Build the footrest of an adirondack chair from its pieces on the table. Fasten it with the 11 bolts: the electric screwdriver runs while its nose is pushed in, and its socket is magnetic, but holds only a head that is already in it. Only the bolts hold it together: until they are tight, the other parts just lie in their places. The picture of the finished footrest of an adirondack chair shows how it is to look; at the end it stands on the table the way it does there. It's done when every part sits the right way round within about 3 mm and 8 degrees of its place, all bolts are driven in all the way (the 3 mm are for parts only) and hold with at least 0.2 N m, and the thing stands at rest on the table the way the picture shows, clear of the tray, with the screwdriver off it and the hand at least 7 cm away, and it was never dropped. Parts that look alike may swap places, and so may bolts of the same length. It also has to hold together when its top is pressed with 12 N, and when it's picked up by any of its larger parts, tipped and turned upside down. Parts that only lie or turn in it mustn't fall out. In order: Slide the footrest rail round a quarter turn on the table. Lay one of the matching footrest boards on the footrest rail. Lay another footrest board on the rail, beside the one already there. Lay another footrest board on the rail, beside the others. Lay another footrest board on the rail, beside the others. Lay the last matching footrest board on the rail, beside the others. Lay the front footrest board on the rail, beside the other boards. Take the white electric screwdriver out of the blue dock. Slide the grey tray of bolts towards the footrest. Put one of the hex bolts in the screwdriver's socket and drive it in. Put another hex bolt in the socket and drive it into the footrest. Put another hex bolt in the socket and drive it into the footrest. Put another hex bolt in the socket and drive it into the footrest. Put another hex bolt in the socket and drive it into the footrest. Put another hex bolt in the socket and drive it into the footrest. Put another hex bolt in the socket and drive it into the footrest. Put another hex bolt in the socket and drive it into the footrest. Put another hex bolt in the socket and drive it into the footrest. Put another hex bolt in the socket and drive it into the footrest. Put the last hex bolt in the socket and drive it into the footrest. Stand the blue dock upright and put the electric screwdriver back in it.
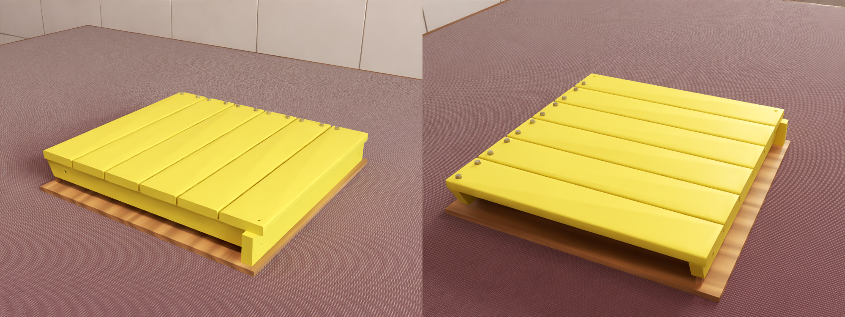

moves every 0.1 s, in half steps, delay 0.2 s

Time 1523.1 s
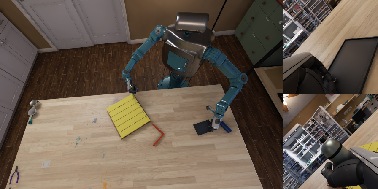C563 R480740378589504454454504411000t535564602i520538568m505537567e475747488 L630791314499600495519506598000t518460605i519446606m506456566e681733396

hold
Lt500498499
Ri501507490
Rt499503498
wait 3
Rt499504497
Ri502507490
hold
hold
Rt499501499
Rt500501500
hold
Ri501507490
Rt499501499
R500510498502500498500 L500506500
R500504498502500500500 L502500502
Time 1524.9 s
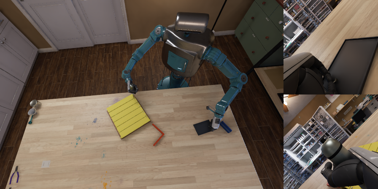C563 R480740379589504454454504411000t535564603i520538568m505537567e475747488 L629791314499600494519506598000t517460605i519446606m506456566e681733396

R500498500502500500500i500507490m501509490 L502494502
R500494500 L502484500500500502500
R498488500 L500472500t500498499
R500476500t499502499m500509490 L496462503502502502500t501497499i501502499
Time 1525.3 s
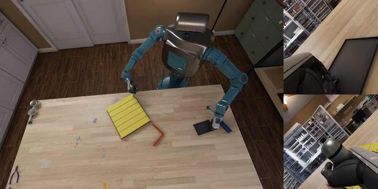C563 R480739378589505454454505411000t535564602i520538568m506537567e474747489 L630789314498600495518505598000t517459605i519447607m506456566e682732396

R500498500500500500500 L500500500500500500500i501503499m500500499
Lm500499498
R500512500502500502500t499503499 Lt500497499i500503499
Lm500499498
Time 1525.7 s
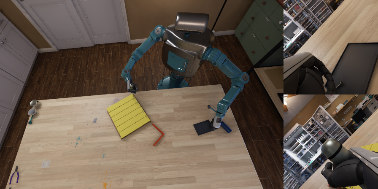C563 R480738378589504454454505411000t535564602i520538568m506537567e474747488 L630788314498600495518505598000t518459605i520447607m506456565e682732396

Rt499503498
hold
Ri502507489
Rm500509490
Rt499503498
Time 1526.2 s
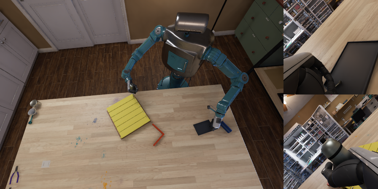C563 R480739378589505454454505411000t534565602i520538568m506537567e474747488 L630787314498600495518505598000t517459605i519447607m506455563e682732396

Rt500503498
Rt500501499
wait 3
Rt499502499
hold
